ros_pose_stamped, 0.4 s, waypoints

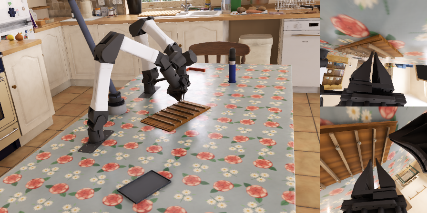R 311 63 826, 35 37 -86, 12 90 43, 12. L 303 151 795, 22 -67 -71, 95 31 0, 6. Camera 767 -1321 1389, -34 86 -38, 94 34 -7
right_pose: {position: {x: 0.3111, y: 0.0631, z: 0.8262}, orientation: {x: 0.096, y: 0.960, z: 0.207, w: 0.164}}
right_gripper: {position: 0.0117}
left_pose: {position: {x: 0.3031, y: 0.1512, z: 0.7954}, orientation: {x: 0.541, y: 0.750, z: -0.225, w: 0.309}}
left_gripper: {position: 0.0061}

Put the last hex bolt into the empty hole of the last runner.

right_pose: {position: {x: 0.3111, y: 0.0631, z: 0.8262}, orientation: {x: 0.096, y: 0.960, z: 0.207, w: 0.163}}
right_gripper: {position: 0.0119}
left_pose: {position: {x: 0.3031, y: 0.1513, z: 0.7949}, orientation: {x: 0.541, y: 0.749, z: -0.225, w: 0.308}}
left_gripper: {position: 0.0211}
